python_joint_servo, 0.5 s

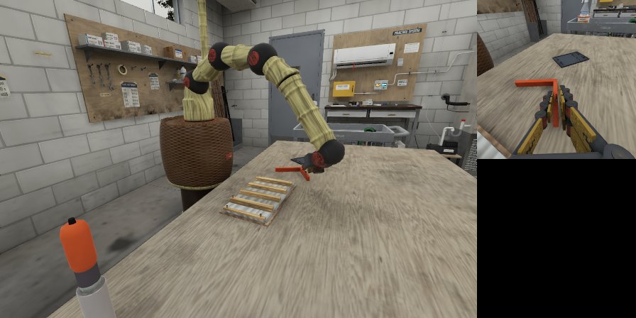R joints 19 64 25 55 39 87 25, 604 -14 808, -35 79 -50, 92 40 0, 12. Torso joints 268. Base. Camera 716 -967 1141, -41 86 -29, 91 42 -3
arm.servo_j([0.336, 1.116, 0.440, 0.951, 0.688, 1.518, 0.443])
arm.gripper.move(0.012)
torso.move(0.268)
base.move(0.000, 0.000, 0.000)

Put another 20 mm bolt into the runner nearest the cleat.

arm.servo_j([0.330, 1.150, 0.431, 0.926, 0.681, 1.523, 0.439])
